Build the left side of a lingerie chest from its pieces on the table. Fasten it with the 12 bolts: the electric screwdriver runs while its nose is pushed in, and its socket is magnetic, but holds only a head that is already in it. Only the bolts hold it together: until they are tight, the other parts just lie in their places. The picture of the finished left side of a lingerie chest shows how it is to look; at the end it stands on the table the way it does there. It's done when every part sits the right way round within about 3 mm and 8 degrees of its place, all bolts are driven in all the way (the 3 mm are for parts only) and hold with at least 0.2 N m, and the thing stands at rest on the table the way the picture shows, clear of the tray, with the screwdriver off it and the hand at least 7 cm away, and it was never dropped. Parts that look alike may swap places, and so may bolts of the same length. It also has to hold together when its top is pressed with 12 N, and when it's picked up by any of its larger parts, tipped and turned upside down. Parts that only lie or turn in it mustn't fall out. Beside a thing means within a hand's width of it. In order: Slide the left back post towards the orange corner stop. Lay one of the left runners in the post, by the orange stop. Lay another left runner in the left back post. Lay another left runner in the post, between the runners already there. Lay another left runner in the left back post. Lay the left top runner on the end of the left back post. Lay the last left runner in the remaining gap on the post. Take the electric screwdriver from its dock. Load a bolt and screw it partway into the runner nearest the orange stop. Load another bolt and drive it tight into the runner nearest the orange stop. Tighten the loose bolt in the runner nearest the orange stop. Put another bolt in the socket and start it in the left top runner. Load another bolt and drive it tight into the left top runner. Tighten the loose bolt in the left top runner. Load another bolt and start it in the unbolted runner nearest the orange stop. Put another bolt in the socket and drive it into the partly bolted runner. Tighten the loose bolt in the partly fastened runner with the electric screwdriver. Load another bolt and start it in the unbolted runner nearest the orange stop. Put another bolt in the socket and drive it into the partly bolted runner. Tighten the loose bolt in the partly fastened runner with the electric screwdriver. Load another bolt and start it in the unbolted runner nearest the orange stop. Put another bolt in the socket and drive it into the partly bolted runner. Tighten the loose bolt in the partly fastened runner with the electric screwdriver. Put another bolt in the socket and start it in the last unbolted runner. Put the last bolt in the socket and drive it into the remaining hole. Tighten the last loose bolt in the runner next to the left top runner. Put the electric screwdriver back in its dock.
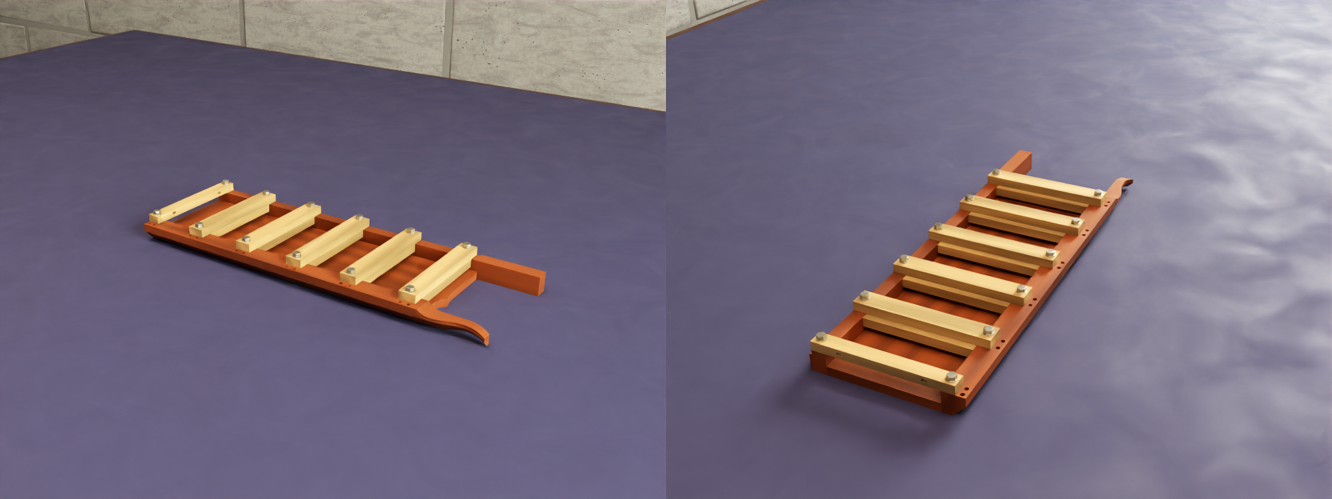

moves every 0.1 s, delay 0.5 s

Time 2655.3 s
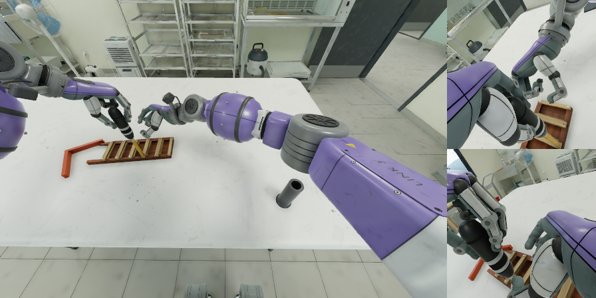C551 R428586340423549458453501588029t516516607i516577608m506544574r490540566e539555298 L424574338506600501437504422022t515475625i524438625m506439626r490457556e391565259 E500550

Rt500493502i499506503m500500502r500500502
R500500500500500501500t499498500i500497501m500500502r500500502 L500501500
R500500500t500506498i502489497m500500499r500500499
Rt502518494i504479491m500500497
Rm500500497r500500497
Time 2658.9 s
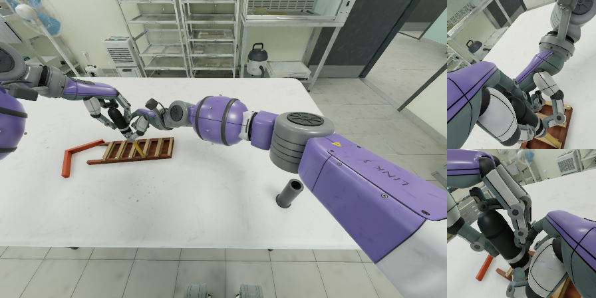C551 R422587336423548458453501588014t519527607i521566608m506545563r490543556e535554298 L424574337506600501437504422022t516476625i524438625m507439625r490457556e391565259 E500550

hold
hold
R498499499
R498502499 L501503500
R498504499t501519491 L501505500
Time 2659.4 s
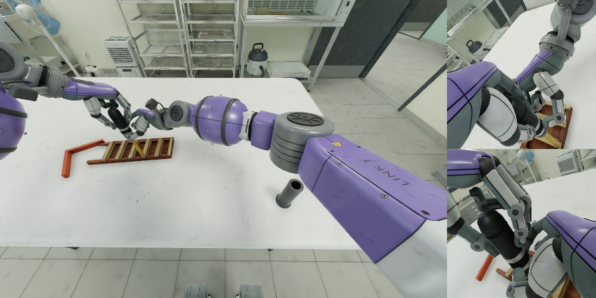C551 R422587336423548458453501588014t519527607i521566608m506545563r490543556e535554298 L424574337506600501437504422022t516476625i524438625m507439625r490457556e391565259 E500550

R498506499 L501506501
R497506499t501519491i500480488 L500505501
R497505499 L501504501
R498505498 L501504500
hold
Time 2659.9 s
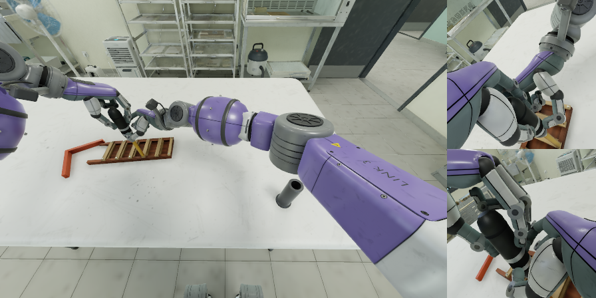C551 R422587336423548458453501588014t519526607i521566608m506545563r490543556e535554298 L424575337506600501437504422022t515476625i524438625m507439625r490457556e391565258 E500550

Lt503477493
hold
hold
R498506498 Li498507498
Lt504477494
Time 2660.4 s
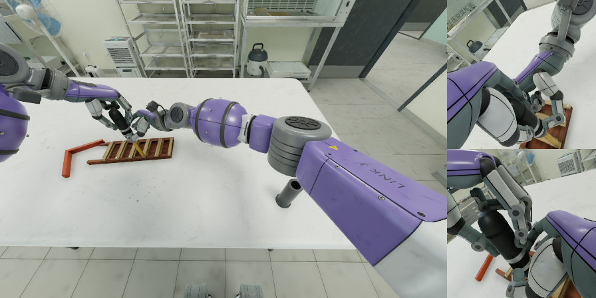C551 R422588337422548459453500588014t519526607i520566608m506545563r490543556e534556297 L424575338506600501437504422022t514476624i524439625m507439625r490457556e391566258 E500550

hold
hold
R499505498
Lt504476493
hold
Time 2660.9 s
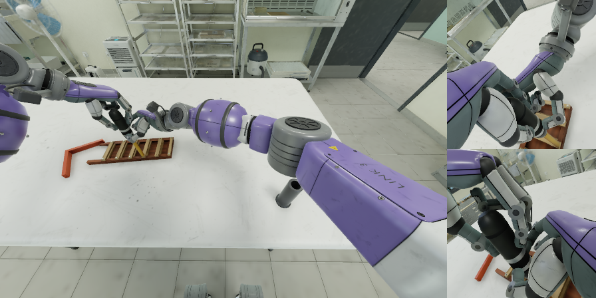C551 R422588337422548459453499588014t519526607i520566607m506545563r490543556e534556297 L424576338506600501437504422022t514476624i523439625m507439625r490457556e391566258 E500550

hold
Li499508497
R498504498
R498502498 L500499501
R498501500 L501497501m499510496
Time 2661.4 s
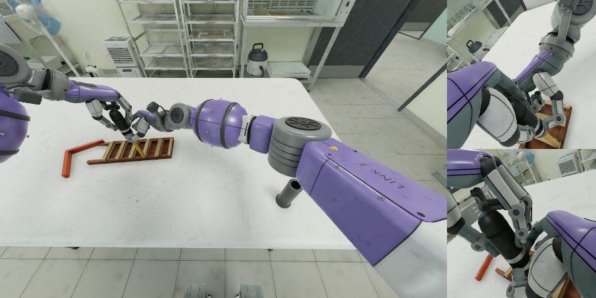C551 R422588337422548459453500588014t519526607i520566608m506545563r490543556e535556297 L424576338506600501437504422022t515476624i523439625m507439625r490457556e391566258 E500550

R498500500 L501496501t500476493
L501497501
hold
R498502498
hold
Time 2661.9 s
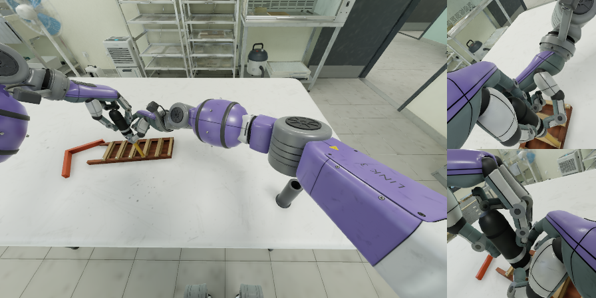C551 R422588336423548458453500588014t518526606i520566608m506545563r490543556e535556297 L424575338506600501437504422022t517476624i524438625m507440625r490457556e391566258 E500550

hold
hold
hold
hold
hold
hold
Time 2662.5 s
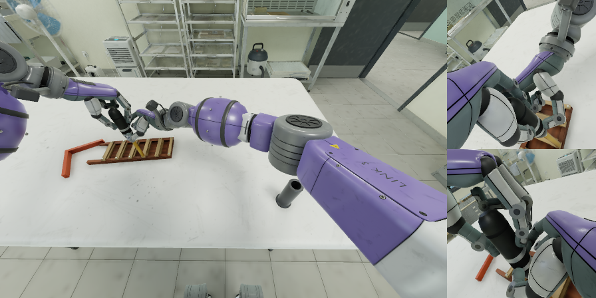C551 R422587337423548459453500588014t519526607i519566608m506545563r490543556e535555297 L424575338506600500437504422022t515476624i524438625m506440626r490457556e391565259 E500550

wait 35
Lm500511495
hold
hold
Li498507498
hold
hold
hold
Li499508498
hold
hold
hold
hold
hold
hold
hold
hold
hold
hold
hold
hold
hold
hold
hold
hold
Rt501519492
Rt501512496i501487494 L500498501
Rt500502499i500497499
Rt500499500i500501500
R498503498t500498500
Rt500497500i500502500
Rt500496500i500502500 L501499500
Rt499493500i499508500m500499503r500499503
Rt498496500i498507500m500499507r500498506
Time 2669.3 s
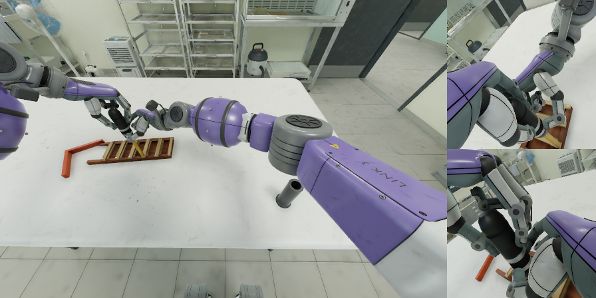C551 R422587336423548459453500588014t519526607i519566608m506545563r490543556e535555297 L424575338506600500437504422022t515476624i524438625m506439626r490457556e391565259 E500550

Ri498505500m500498508r500498508
Ri498501500m500499507
R502499501t499497500i499502499m500500502r500499504
R504500503m500500503
R509500506m500501503r500500502 Lt501477493
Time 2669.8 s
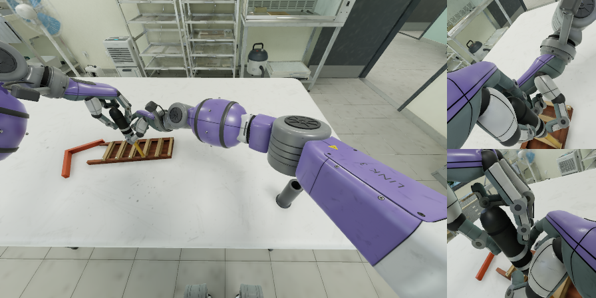C551 R421588336423548458453500588021t519521607i519570608m506545563r490543556e534555297 L424575338506600501437504422022t516476624i524438625m506439626r490457556e391565259 E500550

R515501509
R520500512 L495499500501500497500
R523500513 L483500499501500490500
R525499513t500504500i500496501e516500502 L472502497502500483500
R527499513500499499500t501510500i501490501 L467505496502500480500
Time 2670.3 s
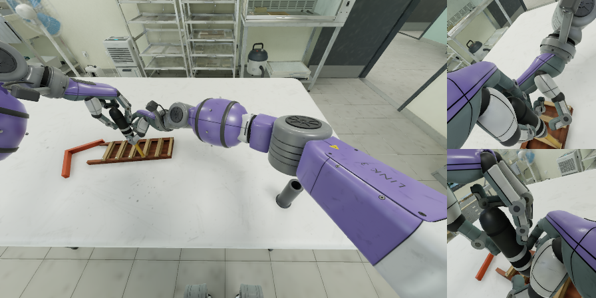C551 R422588337423548458453500588028t516517607i517577607m506543572r490540565e535556297 L424575338506600501437504422022t516476624i524438625m506439626r490457556e391565259 E500550

R532499512499499498500t501512500i501488501 L468507496502500480500t500477494
R541499509499499496500t501510500i501488500 L470509497501500480500
R550499507499499495500i501494500 L474508497501500483500i499509497
R555500505499500495500i500496500 L486503498501500490500
R557500503499502494500t500502500i500499500e549487497 L496498499t500477493
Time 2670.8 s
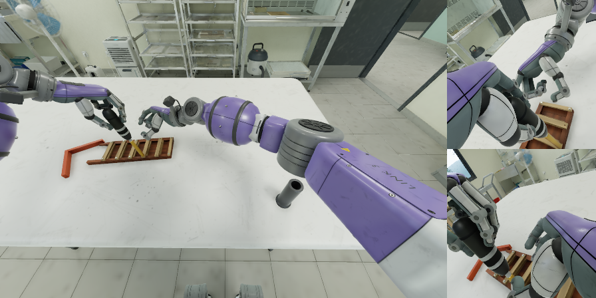C551 R433588343423548458453500588026t516518607i517575608m506544574r490540566e543557298 L417575337523597503439517423022t516475624i524438625m506439626r490457556e389567253 E500550

R556499500500503494500t500498499i501494498m500500499r500500499 L500494499i498508497
R555500499499504493500t500506496i502489494m500500497r500500497 L500491499
R556501499499505493500t501514492i503484490e544482489 L500490500
R555501499499506493500t501513494i502489494m500500497r500500497 L500489500
R556504498499508492500t500497503i498509505m500500503r500500502 L500489500
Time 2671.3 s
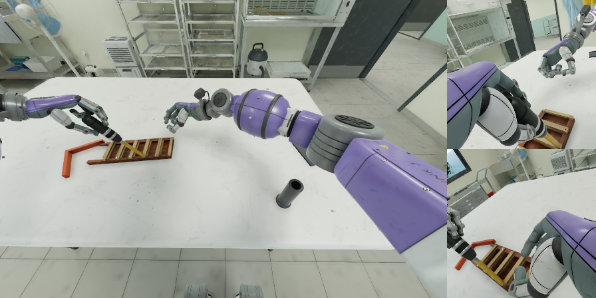C551 R457588347427553458453505588008t517530607i518562608m506544574r490540566e564554297 L406578336548588505446534423022t515476625i524438625m506439626r490457556e391570252 E500550

R555505498499508491500t500495503m500500503r500500503 L501492500
R556504499499509491500t500494504m500500502e534479481 L501499501
R555503499499510491500m500500501 L500504501
R553502498499511490500 L500504500
R553504497499512490500
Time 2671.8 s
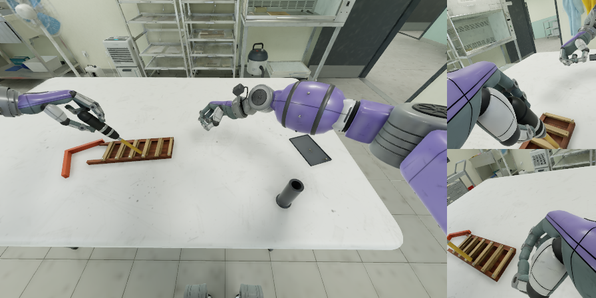C551 R486588347430562464463511592000t518539602i520551603m506544571r490540563e587544291 L406573336548588505446534423022t515475625i524438625m506439626r490457556e390568253 E500550

R553505497499513489500e524482478 Lt502477493
R553508497498514489500
R553508498498515489500
R552508499498516488500
R551508499498516488500e513492483
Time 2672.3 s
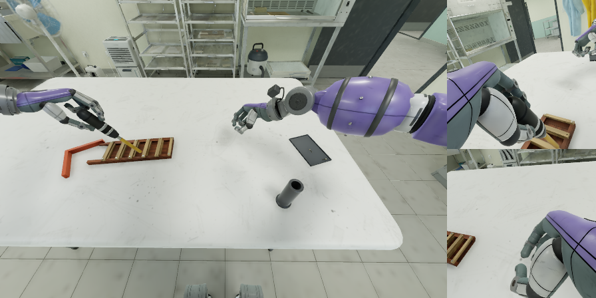C551 R515591346435572476483517597004t518533606i518561608m507544574r490540566e603535280 L406574336548588505446534423022t515475625i524438625m506439626r490457556e390568253 E500550

R548507499498516488500 Le499497499
R546507498498517488500
R542508499498517488500
R539514498497516488500 L500502500
R536512500498516488500
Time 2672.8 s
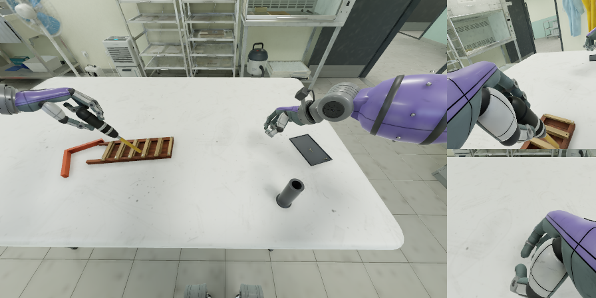C551 R542589344444582489510520597004t518533606i518561608m507544574r490540566e613524269 L409567336548588505445534424022t515475625i524438625m506439626r490457556e391562253 E500550

R534513500498517488500
R531513500497517489500
R530512501497517489500
R528511501497517489500
R524512501497517489500
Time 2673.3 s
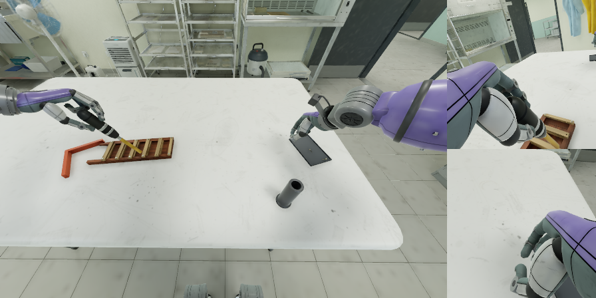C551 R565600346462593500544518588004t518533606i518561608m507544574r490540566e615528265 L406573336548588505446534423022t515475625i524438625m506439626r490457556e389568253 E500550

R520513500497516489500
R517512500498516489500
R512512500498515489500
R507511500498513491500e484503519
R504512500498511493500
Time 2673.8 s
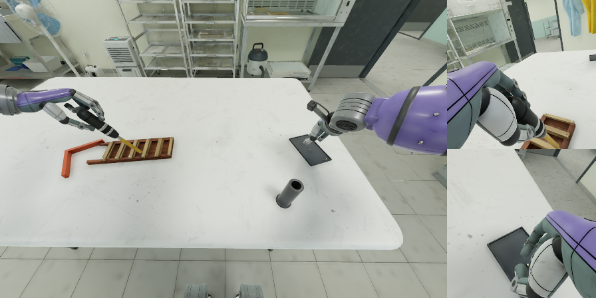C551 R582607346481598504571510570004t518533606i518561608m507544574r490540566e613530269 L406573336547588505445534423022t515475625i524438625m506439626r490457556e389568253 E500550

R502512499498507495500
R501511499499504497500
R501505499500502499500
hold
R500500500
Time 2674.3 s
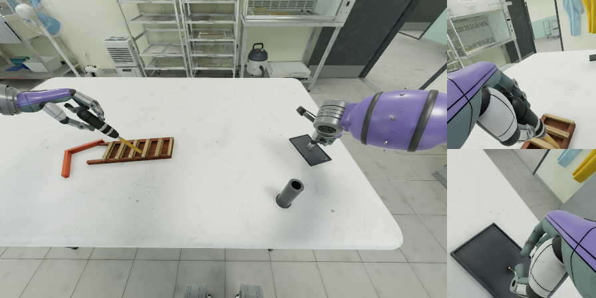C551 R589613346500600503588499548004t518533606i518561608m507544574r490540566e606532277 L406573336547588505445534423022t515475625i524438625m506439626r490457556e389568253 E500550

hold
hold
hold
hold
hold
